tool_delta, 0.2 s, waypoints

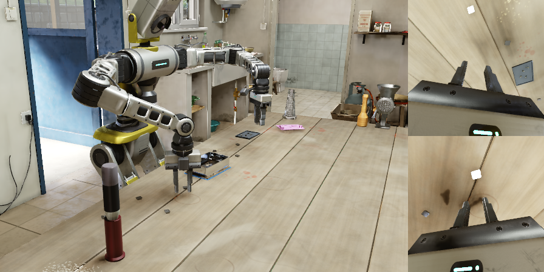R -63 525 1175, 1 100 0, 99 0 14, 30. L 238 421 1633, 1 100 -1, -30 1 95, 40. Base. Camera 553, 0 29 96, 100 -1 0

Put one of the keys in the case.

R533508501500500500500 L500500500
